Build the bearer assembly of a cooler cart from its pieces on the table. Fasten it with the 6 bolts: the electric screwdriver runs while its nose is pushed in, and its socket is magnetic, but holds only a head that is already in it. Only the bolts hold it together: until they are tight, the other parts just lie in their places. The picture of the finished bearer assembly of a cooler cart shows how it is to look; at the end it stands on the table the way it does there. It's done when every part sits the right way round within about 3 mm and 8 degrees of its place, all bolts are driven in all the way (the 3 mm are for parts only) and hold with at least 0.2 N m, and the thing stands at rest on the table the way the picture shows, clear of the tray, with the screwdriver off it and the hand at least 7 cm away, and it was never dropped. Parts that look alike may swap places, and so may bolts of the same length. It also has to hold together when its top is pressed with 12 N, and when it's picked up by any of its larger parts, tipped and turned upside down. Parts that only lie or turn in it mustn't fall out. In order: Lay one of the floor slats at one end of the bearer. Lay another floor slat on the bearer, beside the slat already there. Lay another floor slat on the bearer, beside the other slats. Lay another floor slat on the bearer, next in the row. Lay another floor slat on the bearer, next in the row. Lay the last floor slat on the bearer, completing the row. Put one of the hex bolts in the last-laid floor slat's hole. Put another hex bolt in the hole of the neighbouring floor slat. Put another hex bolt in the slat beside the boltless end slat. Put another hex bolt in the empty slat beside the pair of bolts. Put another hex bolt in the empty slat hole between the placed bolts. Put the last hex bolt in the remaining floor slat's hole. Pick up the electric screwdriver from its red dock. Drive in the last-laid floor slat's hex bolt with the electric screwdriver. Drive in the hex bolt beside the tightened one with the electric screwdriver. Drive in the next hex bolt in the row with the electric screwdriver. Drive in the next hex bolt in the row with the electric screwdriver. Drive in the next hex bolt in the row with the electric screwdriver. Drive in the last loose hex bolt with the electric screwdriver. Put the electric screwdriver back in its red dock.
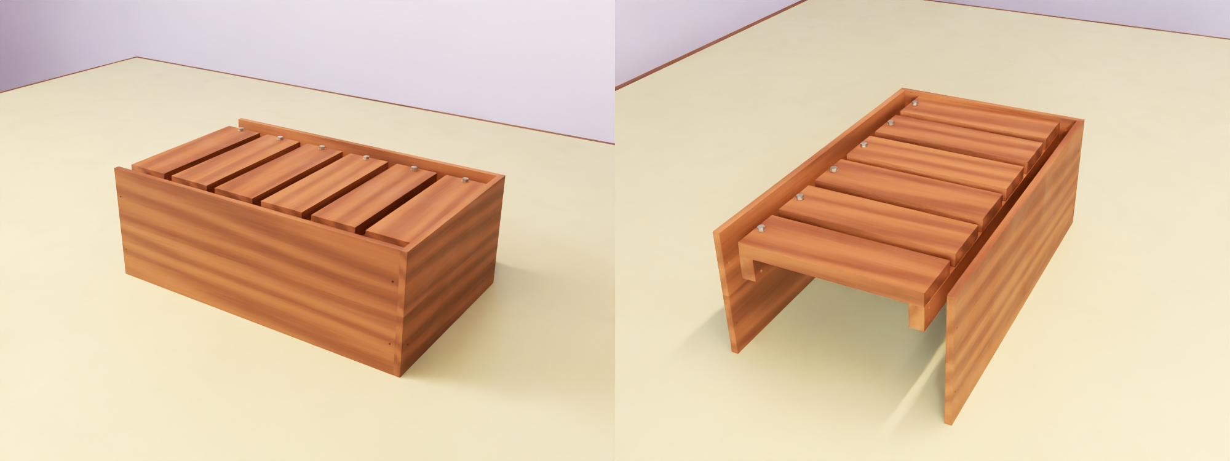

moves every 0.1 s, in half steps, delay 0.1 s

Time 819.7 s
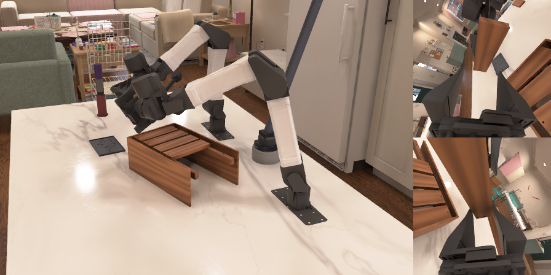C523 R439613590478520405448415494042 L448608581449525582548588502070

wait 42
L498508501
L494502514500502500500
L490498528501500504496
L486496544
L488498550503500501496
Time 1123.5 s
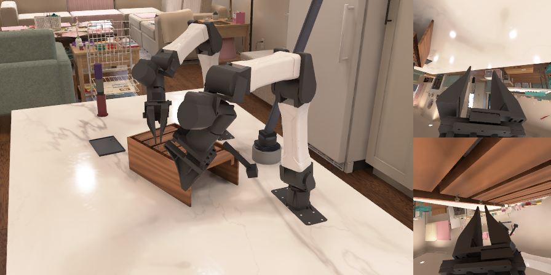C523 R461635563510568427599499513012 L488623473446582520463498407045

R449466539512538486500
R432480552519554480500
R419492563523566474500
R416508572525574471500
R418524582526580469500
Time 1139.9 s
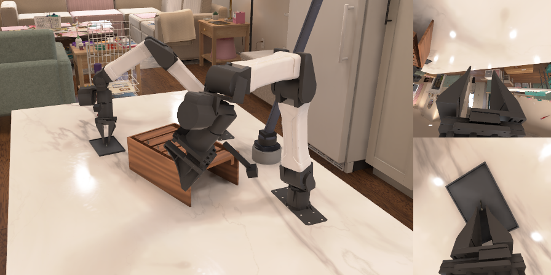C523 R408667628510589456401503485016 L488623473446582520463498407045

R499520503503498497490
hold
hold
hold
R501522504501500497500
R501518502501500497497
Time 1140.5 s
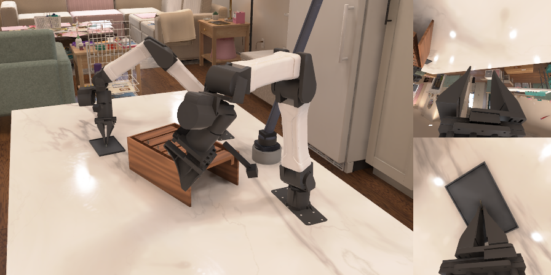C523 R407667628510589456401503485006 L488623473446582520463498407045

R500516500501500497504
R499514503499500498500
hold
hold
R499512498
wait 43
R498510501
R497496499498500501500
R499478496
R501460489498494507500
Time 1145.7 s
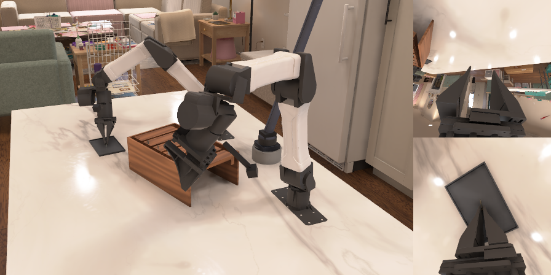C523 R407667628510589456401503485006 L488623473446582520463498407045

R500446481496486514500
R509436468494472527500
R517434453490458536500
R528434441489444547500
R539440436489434552500
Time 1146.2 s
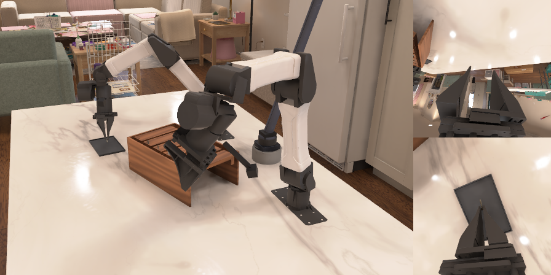C523 R410658622505589455407487465006 L488623473446582520463498407045

R546446438489428554500
R546450440488426556500
R547450443489428558500
R548450445489428560500
R547450448489428560500
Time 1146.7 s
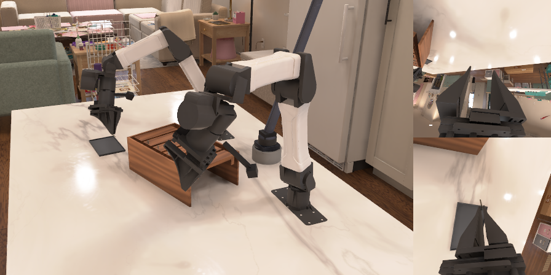C523 R420648608495585447456451425006 L488623473446582520463498407045

R547452448489430560500
R544458453490436557500
R541462458492440555500
R540462458492438555500
R543460457491436559500
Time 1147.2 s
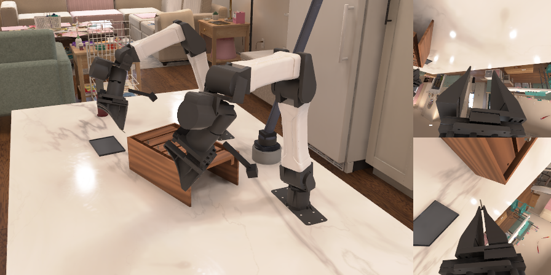C523 R430639597489577437527442423006 L488623473446582520463498407045

R545462455488436562500
R547466454488436564500
R543470457488438564500
R542474460488440564500
R537480465488448556500
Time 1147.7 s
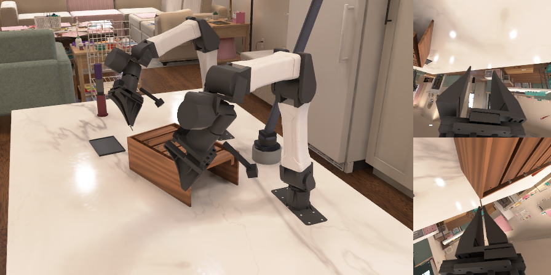C523 R440633587488566426584467457006 L488623473446582520463498407045

R534486469488456548500
R525496478492470534500
R519506486494482521500
R510516493497490509500
R507524496499494503500
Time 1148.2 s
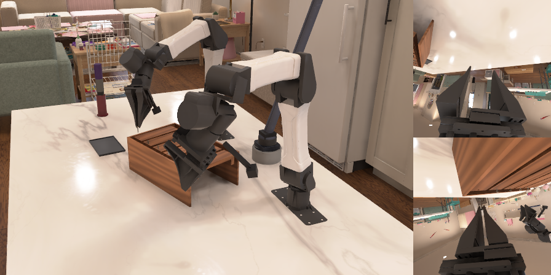C523 R445633582490558419598492483006 L488623473446582520463498407045

R503518497
R501514497500498500500
hold
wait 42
R502512499
R502518499502498499500
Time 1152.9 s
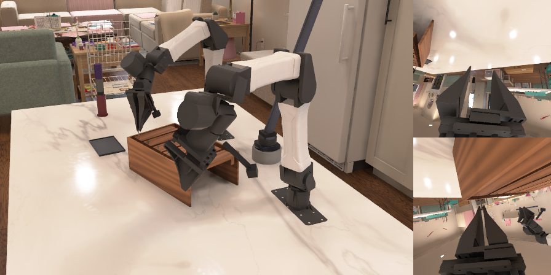C523 R445635582491558419598493483006 L488623473446582520463498407045

R502522499503498497500
R500522500
R502522499503498497500
R503522501505498496500
R504526501505498496500
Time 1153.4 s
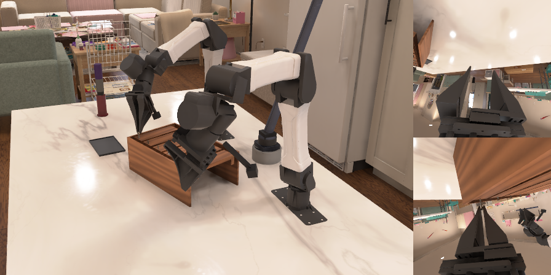C523 R445638582492559420598491484006 L488623473446582520463498407045

R504528505506500494500
R504526505
R506522505
R506520505505500496500
hold
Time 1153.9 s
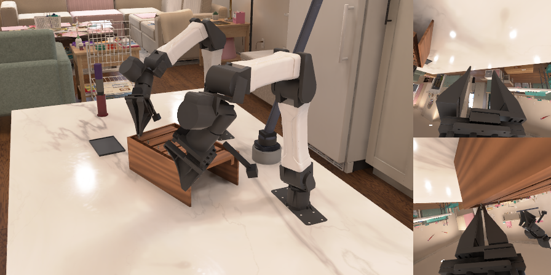C523 R445639582493560421598490483006 L488623473446582520463498407045

R504518505
hold
hold
hold
hold
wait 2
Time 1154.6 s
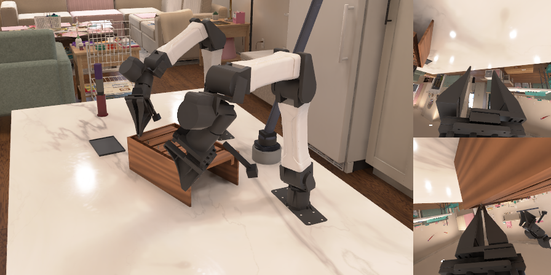C523 R445640582492560421598490483006 L488623473446582520463498407045

hold
hold
hold
hold
hold
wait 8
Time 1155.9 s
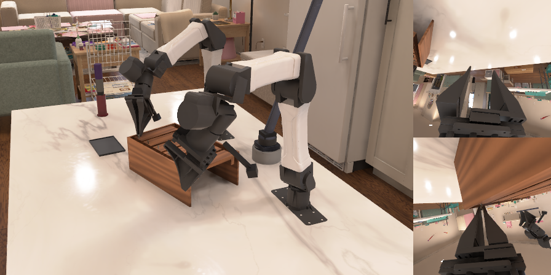C523 R445640582492560421598490483006 L488623473446582520463498407045

hold
hold
hold
hold
hold
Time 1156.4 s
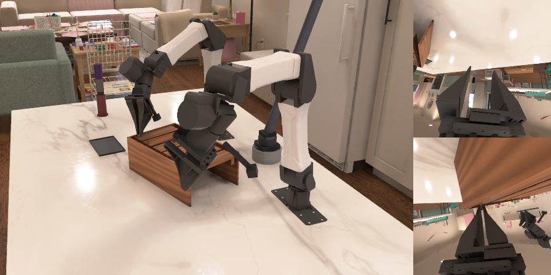C523 R445640582493560421598490483006 L488623473446582520463498407045

hold
hold
hold
hold
hold
hold
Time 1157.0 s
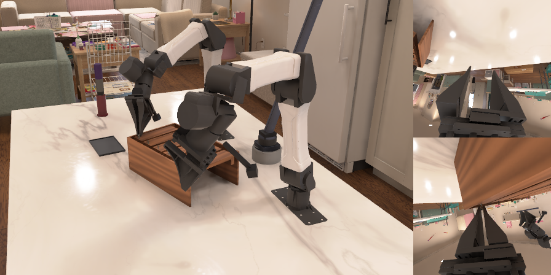C523 R445640582493560421598490483006 L488623473446582520463498407045

hold
hold
hold
hold
hold
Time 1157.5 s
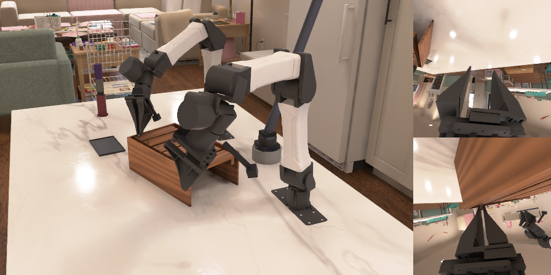C523 R445640582493560421598490483006 L488623473446582520463498407045

hold
hold
hold
R504516505503500497514
R503508501502500499506
R503502497500498500500
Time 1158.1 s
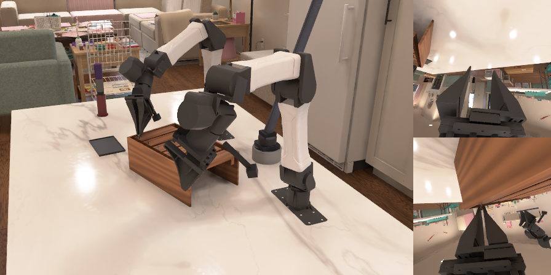C523 R445640582492560421598490483020 L488623473446582520463498407045

hold
hold
hold
hold
R500500500
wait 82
R498492501499500503500
R497478503
R498468507497498503500
R497458509497500503504
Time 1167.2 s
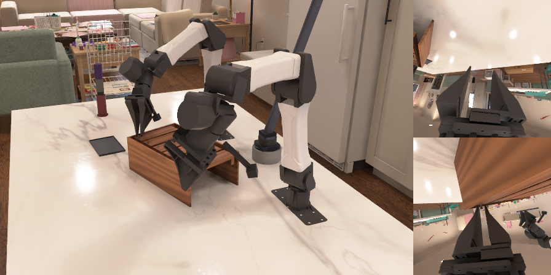C523 R445639583493561421598490483012 L488623473446582520463498407045

R483452520495504506500
R468452531496510508506
R447462546496520508500
R430476557498528507505
R416490574497536505500
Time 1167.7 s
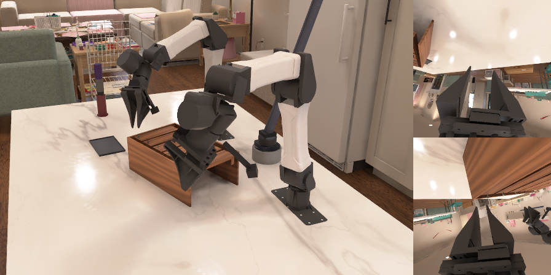C523 R438634590484560422596491474023 L488623473446582520463498407045

R409496585497540505505
R412502594499540504500
R420510600501540504505
R430514605501540502500
R434516610500542500505
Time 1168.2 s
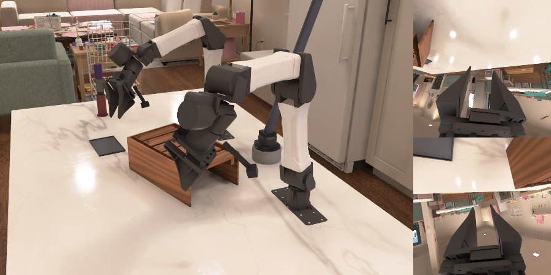C523 R418633611458558430584495446033 L488623473446582520463498407045

R441516614500542500500
R444516618500542500506
R452518628500542500500
R455516639501544502506
R463516643501546502500
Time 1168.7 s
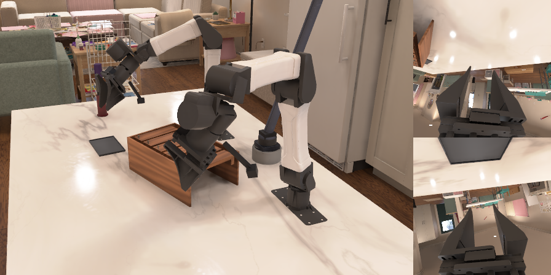C523 R404635639437557448561496421050 L488623473446582520463498407045

R472514639500544500505
R481514629500540500500
R489516627500540500505
R496514629501540502500
R503514631501540502505
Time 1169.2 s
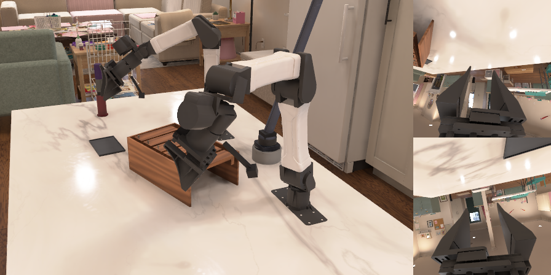C523 R398635671421555473531498405060 L488623473446582520463498407045

R510514629500538500500
R517516624498538501505
R514508619499536503500
R506500613502534506500
R492500588501526504500
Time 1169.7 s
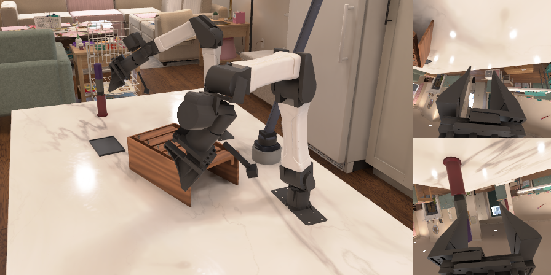C523 R400635701415552498502499400070 L488623473446582520463498407045

R475500562501518504500
R461498535
R454498512
R462498505
R470500499
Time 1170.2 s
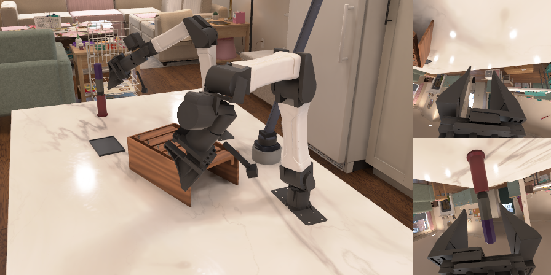C523 R395637710414551507492500400070 L488623473446582520463498407045

R482500501501500502500
hold
hold
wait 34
R486500502 L499498504500500500500
R477504501499500498500 L497496511497500499500
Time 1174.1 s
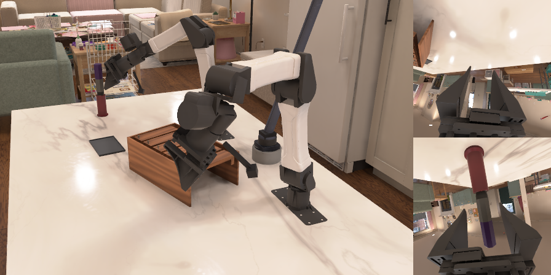C523 R393637710414551506492500400070 L488623473446582520463498407045

R465506502 L494496529497498497495
R451504503499500498500 L492498557496498493500
R450504501 L493498578495498491491
R456504501 L495496585493498492500
R471506501497502497470 L500498594493494492486
